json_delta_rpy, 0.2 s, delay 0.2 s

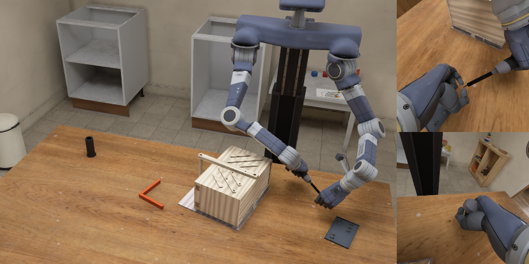R 295 78 60, -21 -21 -96, -78 62 4, 0, tips 35 64 103, 20 38 67, 6 37 67, -9 33 63, -22 31 61. L 438 228 69, -49 -11 -87, -64 72 26, 3, tips 18 -34 106, 18 -61 108, 6 -44 73, -10 -40 66, -22 -39 59. Base. Camera 1864 80 1230, -81 -23 -53, -28 96 2

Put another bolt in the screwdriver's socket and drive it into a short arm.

{"right": {"position": {"x": -1.7, "y": -1.7, "z": 0.5}}, "left": {"position": {"x": 2.9, "y": 1.1, "z": 5.6}}}
